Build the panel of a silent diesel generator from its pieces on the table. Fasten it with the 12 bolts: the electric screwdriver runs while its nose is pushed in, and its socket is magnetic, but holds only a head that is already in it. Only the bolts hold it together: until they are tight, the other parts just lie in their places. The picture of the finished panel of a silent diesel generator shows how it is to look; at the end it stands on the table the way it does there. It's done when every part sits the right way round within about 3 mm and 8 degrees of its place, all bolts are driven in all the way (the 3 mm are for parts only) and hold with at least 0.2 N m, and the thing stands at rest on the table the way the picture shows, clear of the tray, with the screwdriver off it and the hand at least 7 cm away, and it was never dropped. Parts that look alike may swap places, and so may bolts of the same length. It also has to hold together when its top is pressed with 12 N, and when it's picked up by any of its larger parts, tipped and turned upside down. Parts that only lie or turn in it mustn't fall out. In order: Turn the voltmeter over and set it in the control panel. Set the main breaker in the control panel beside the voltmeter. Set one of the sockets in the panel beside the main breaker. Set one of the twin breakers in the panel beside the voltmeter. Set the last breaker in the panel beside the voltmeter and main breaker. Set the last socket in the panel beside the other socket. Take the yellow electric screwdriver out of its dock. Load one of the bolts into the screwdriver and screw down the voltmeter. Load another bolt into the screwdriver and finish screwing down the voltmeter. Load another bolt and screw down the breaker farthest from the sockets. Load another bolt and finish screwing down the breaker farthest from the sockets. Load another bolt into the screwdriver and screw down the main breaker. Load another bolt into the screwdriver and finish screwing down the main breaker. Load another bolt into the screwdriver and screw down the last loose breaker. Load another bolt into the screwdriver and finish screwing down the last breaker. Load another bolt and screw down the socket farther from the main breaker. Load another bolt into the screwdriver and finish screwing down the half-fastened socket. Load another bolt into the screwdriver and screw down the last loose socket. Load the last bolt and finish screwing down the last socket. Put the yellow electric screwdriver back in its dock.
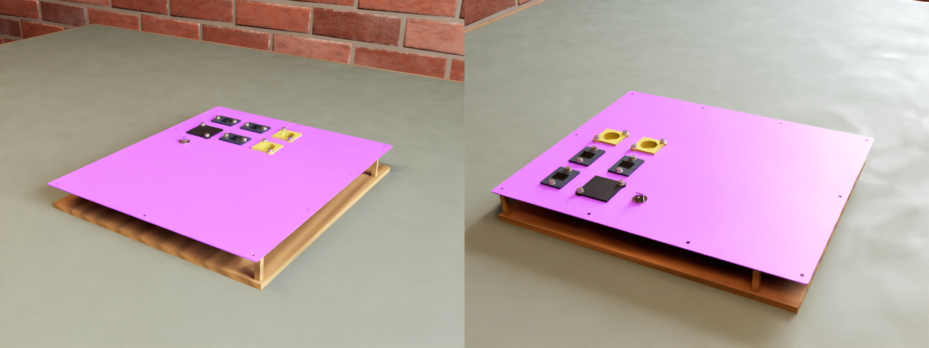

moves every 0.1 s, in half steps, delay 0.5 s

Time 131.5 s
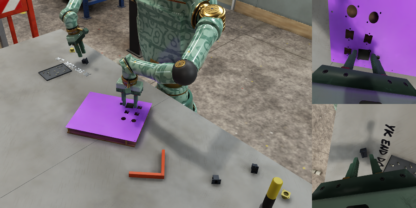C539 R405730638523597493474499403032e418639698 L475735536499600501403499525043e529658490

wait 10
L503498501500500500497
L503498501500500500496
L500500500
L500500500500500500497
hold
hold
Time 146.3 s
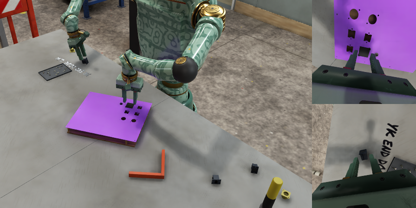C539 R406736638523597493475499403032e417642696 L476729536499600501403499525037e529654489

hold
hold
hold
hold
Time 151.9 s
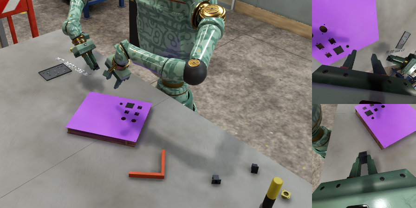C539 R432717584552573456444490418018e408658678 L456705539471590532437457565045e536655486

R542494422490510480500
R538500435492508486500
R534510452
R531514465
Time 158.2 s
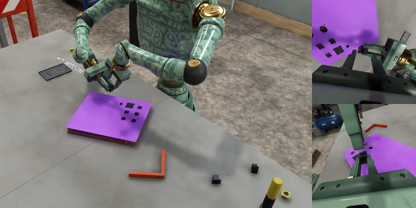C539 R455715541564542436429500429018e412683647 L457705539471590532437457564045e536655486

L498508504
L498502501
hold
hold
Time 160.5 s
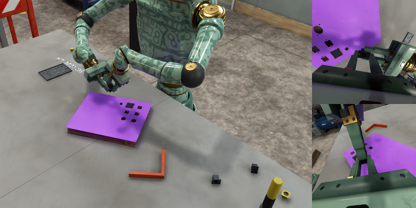C539 R455716541564542436429500429018e412683647 L455712540470590531437457564032e535659488

L501498502
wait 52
R500500500501500502514
hold
hold
R501498502
R498496504 L500500500
R492494510
R483488519 L502496499
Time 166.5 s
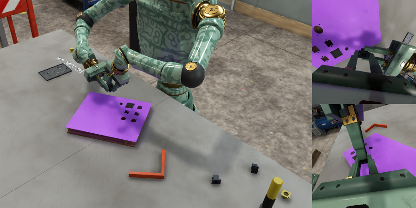C539 R455715541564542436429500429021e412683647 L455712540470590531437457564032e535659488

R472482535502502499500 L505486497
R463478548508504498500 L508478493498502501500
R459482560516506495500 L513472490497510502500
R459490571524512493500e482452560 L516472488491524505500
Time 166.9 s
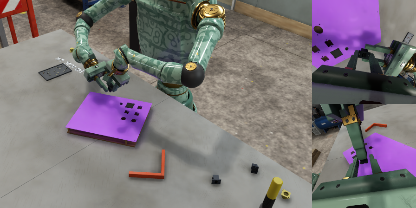C539 R455715541564543436429500429032e412683647 L455712540470590531437457564032e535659488

R458500581534518491500 L517484490483542510500
R454506588542522489500 L518498491477558512500
R453510589545524489500 L517504490475564513500
R454510590546526491500 L517506490476568514500
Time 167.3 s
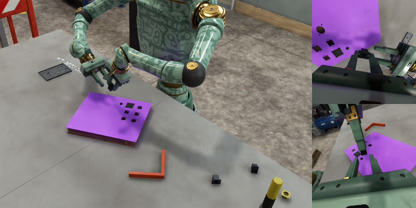C539 R450713546563543436428501430032e410679655 L456710540470590531437457565032e536657487

R455510592544528492500 L517508490476570514500
R453508593543530493500 L517510490477570512500
R450510592543532493500 L517510490476570510500
R452510591541534494500 L517508490477570512500
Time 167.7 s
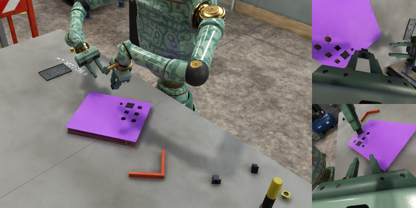C539 R439711565558555440421522443032e407668669 L460706537473592528462463585032e538655486

R452510591540536497500 L517508490478570511500e508512502
R452510591538536498500 L518508491480572510500
R450512592537538499500 L518508491479572508500
R451510594535538500504 L517508490479572508500
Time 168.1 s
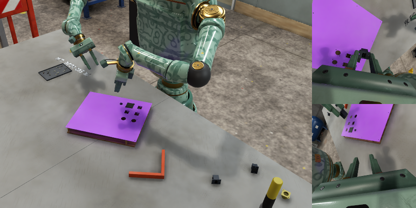C539 R428713585550570449413541472032e409656682 L464708535477594525514478597032e540657486

R452508596536540502500 L517508490481572507500
R453506593534542503497 L518508491484572508500
R450506592533542504500 L518508491482572506500
R449506594529542506500 L515508491484572505500
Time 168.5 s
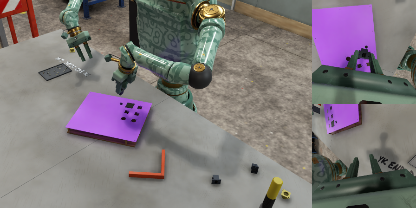C539 R418715604540582459412547509032e413645692 L468711532482596520564496577032e541659486

R450508592528544509500 L515510491484572505500
R452508591527544510500e523476519 L517508490486574504500
R451506594527544510500 L517508490486574504500e507510503
R452504596524544513500 L518508491486574504500
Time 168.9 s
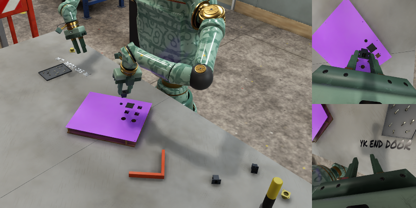C539 R407717624529591471420539546033e419635700 L472713530486598515594509532032e543660486

R458506593523544514500 L518508491487574501500
R462508581519540512500 L517504490488574500500
R471518557512528509500 L520508490490574499500
R480528533509516507500 L519508489490574499500
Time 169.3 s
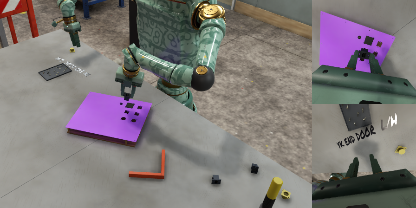C539 R396719644516597484439523576033e425628704 L475715527489599511596513476032e544661486

R490536515505508504500 L516508488490574499500
R494536506 L517508490492572498500
R499530503 L518508491493572497500
R501518502 L515508491493566497500
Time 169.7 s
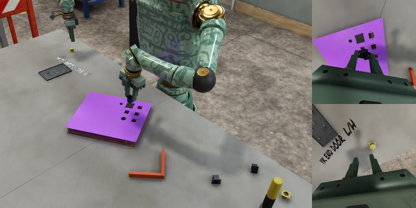C539 R387721664504600497466505594033e429624706 L479716525493600506568509427032e546663486

L512512493493552497500
L507520496496536498500e504522507
L503530498499520498500
L502532499
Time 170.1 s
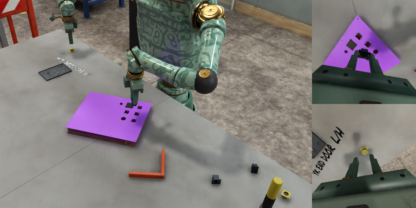C539 R384728669501600500474500597033e426627705 L482718522496600502519503402032e547664486

L500524500
L500514500
R500500500 L500506500
hold
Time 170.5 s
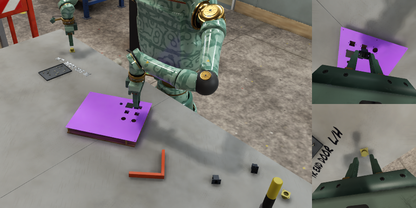C539 R384730669501600500474500597033e426628705 L484721521499600499479499402032e549667487

L500500500500502500500
hold
hold
hold
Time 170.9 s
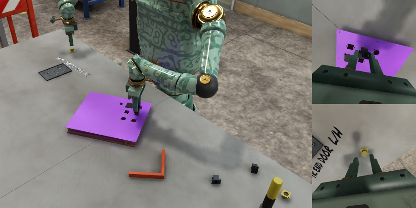C539 R384730669501600500474500597033e426628705 L484727521499600499476499403032e549671489

hold
hold
hold
hold
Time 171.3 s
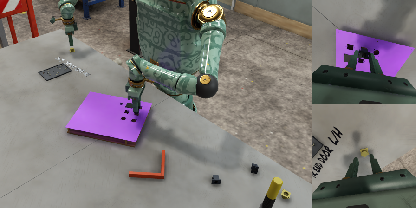C539 R384730669501600500474500597033e426628705 L484727520499600499475499403032e549671489

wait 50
L503502501
L503506501
L501508502
L500508500
L500510500
L502510499
L502508499
L500500500
hold
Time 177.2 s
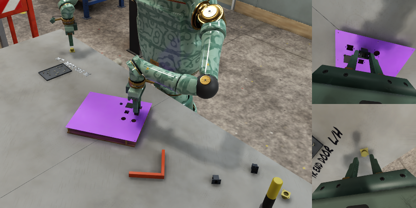C539 R384730669501600500474500597033e426628705 L485728521499600499475499403032e550672489

hold
hold
hold
hold
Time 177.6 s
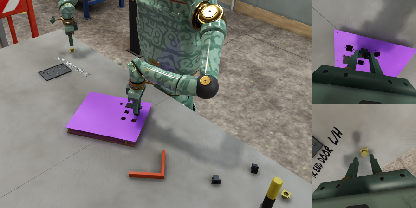C539 R384730669501600500474500597033e426628705 L485729521499600499475499403032e550672490

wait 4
L503500501
L503502501
L502504499
hold
L500506500
hold
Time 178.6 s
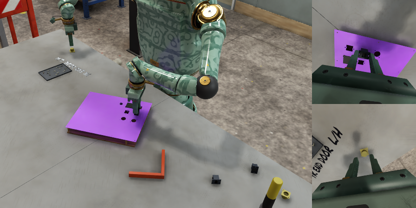C539 R384730669501600500474500597033e426628705 L484729521499600499475499403032e550672490

hold
hold
L502504499
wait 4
Le495488496
hold
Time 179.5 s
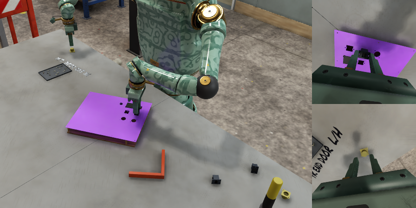C539 R384730669501600500474500597033e426628705 L485729521499600499475499403032e550672489

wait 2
L500506500
hold
L502506499
hold
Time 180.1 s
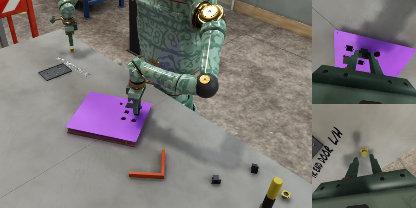C539 R384730669501600500474500597033e426628705 L485729521499600499475499403032e549671489

hold
L499506498
L498504501
L501506502
hold
L504504502
L505504501
L505506501
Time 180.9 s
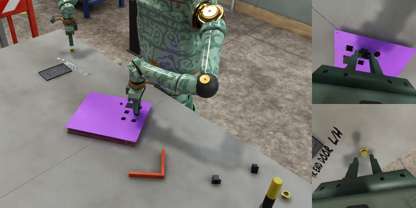C539 R384730669501600500474500597033e426628705 L485729521499600499475499403032e549671489

L504506500
L505506497
hold
hold
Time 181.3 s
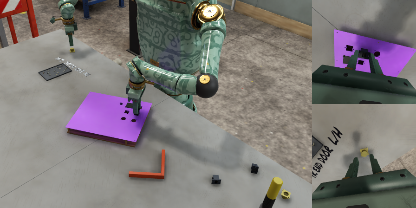C539 R384730669501600500474500597033e426628705 L485729521499600499475498403032e549671489

L503506493
L501508495
hold
L501506497
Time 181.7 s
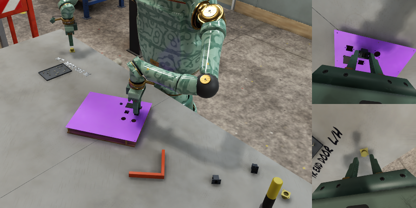C539 R384730669501600500474500597033e426628705 L485729521498600499475499403032e550671489

L499506498
hold
L498506501
L499506503
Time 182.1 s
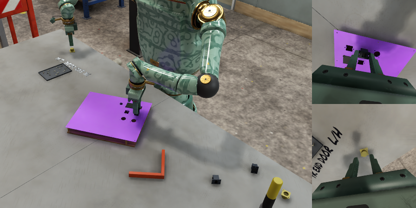C539 R384730669501600500474500597033e426628705 L485729520499600500475499403032e550671489

L499506505
L501504506
L502504508
L502504508
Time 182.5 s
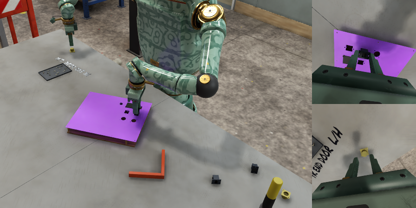C539 R384730669501600500474500597033e426628705 L484729520499600499475499403032e549671489

L503506505
hold
L502502503
L501502502500500500500
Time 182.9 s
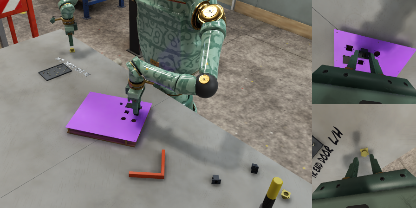C539 R384730669501600500474500597033e426628705 L484729521499600498475498403032e549671489

L501504502
L501504502
L501504502500500500500
L501506502498500501500
